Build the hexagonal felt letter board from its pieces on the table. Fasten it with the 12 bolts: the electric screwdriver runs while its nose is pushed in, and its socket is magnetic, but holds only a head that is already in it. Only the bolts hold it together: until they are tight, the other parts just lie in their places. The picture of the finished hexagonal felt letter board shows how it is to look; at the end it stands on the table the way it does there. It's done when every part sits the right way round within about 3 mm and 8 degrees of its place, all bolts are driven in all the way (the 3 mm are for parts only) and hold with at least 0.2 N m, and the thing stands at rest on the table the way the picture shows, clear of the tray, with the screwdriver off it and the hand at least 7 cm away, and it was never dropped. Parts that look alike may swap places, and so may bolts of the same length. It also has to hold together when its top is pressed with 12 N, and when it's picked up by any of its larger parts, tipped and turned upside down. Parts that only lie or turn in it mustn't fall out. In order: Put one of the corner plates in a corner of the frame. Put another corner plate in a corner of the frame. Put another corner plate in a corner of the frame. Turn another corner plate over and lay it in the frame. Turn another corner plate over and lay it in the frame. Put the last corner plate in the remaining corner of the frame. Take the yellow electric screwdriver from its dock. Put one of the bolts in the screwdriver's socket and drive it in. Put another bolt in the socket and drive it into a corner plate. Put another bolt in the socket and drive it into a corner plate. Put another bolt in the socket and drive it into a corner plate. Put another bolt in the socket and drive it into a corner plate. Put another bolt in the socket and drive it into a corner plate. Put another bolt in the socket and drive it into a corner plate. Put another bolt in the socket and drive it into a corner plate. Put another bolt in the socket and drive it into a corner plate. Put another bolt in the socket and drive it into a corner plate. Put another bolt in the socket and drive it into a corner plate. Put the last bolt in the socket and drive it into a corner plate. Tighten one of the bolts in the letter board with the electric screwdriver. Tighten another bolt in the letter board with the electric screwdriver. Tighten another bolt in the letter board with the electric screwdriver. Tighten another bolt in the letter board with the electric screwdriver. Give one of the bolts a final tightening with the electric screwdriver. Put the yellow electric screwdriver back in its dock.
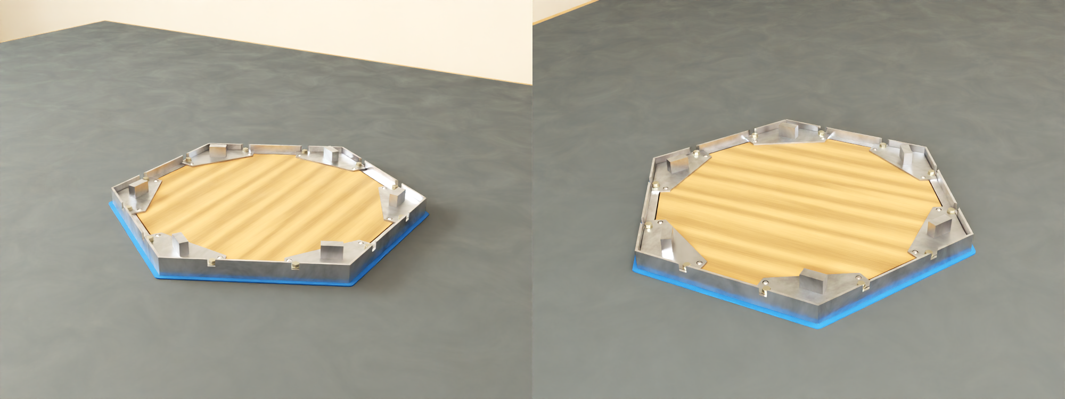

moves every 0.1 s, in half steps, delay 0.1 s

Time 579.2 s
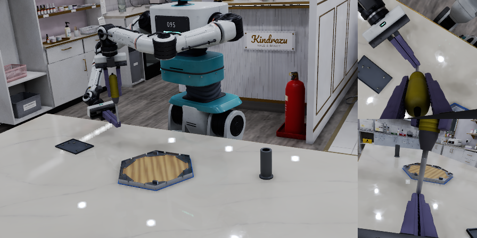C519 R420659706557523421419500441004e396594815 L416623707501600499599500512034e478567659

hold
hold
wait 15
R497500506 L500492500
R491502513 L500486500
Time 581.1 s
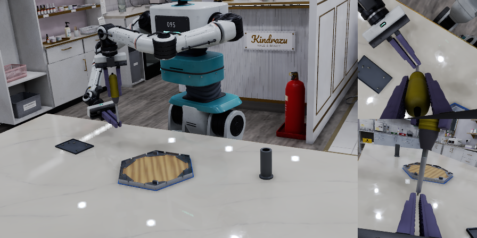C519 R420659706557523421419500441008e396594815 L416623707501600499599500512034e478567659

R483504525500498508500 L505480491500498500500
R476506535501496520500 L513480477500494500500
R473498532501492534500 L524486462500492500500
R470490524500488544500 L532496450500492500500
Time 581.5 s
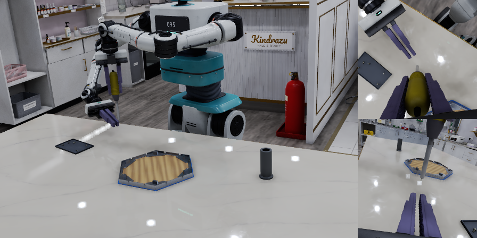C519 R415660712556530422421492440008e396591818 L417619704500600498599500515034e479566657

R466492510501484550500 L536504443500492500500
R460498493502480551500 L540510439500490500500e544506449
R455504484502478548500 L540512436500490497500
R454510482503478547500 L540512436500490497500
